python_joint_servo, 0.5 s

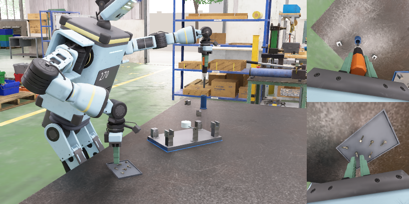R joints 85 83 -100 128 -117 64 34, 298 -384 28, 0 0 -100, 31 -95 0, 13. L joints 121 63 -87 45 -95 100 13, 502 664 295, 0 0 -100, 54 -84 0, 30. Torso joints 444. Base. Camera 786 -1574 558, -26 94 -22, 96 27 0
right.servo_j([1.491, 1.450, -1.753, 2.237, -2.050, 1.114, 0.592])
right.gripper.move(0.013)
left.servo_j([2.116, 1.105, -1.518, 0.777, -1.662, 1.754, 0.231])
left.gripper.move(0.030)
torso.move(0.444)
base.move(0.000, 0.000, 0.000)

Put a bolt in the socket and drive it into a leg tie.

right.servo_j([1.466, 1.432, -1.756, 2.219, -2.073, 1.096, 0.677])
left.servo_j([2.118, 1.105, -1.518, 0.779, -1.663, 1.756, 0.232])
left.gripper.move(0.000)
